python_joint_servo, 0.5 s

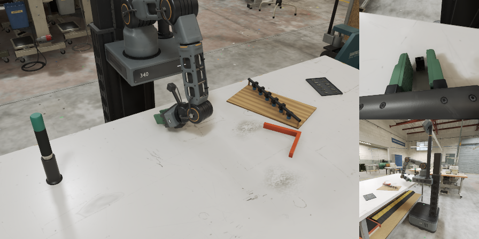R joints -1 66 97 -21 77 -7, 339 -61 22, -81 -37 -46, -41 91 0, 25. Torso joints 525. Base. Camera 1289 -524 732, -72 41 -57, 50 87 -1
arm.servo_j([-0.020, 1.159, 1.695, -0.374, 1.353, -0.116])
arm.gripper.move(0.025)
torso.move(0.525)
base.move(0.000, 0.000, 0.000)

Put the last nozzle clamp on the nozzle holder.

arm.servo_j([-0.019, 1.154, 1.700, -0.373, 1.346, -0.121])
arm.gripper.move(0.001)
